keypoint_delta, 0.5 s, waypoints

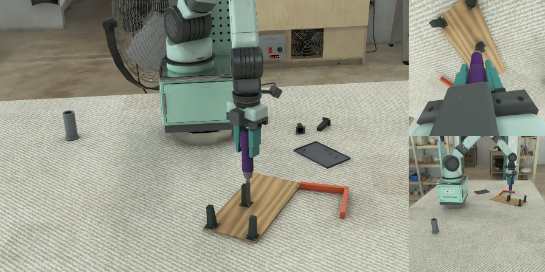R 78 662 1334, 0 100 0, -69 0 73, 35. Camera 840, -2 42 91, 100 4 0

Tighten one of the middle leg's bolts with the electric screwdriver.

R500505500493499508507499494
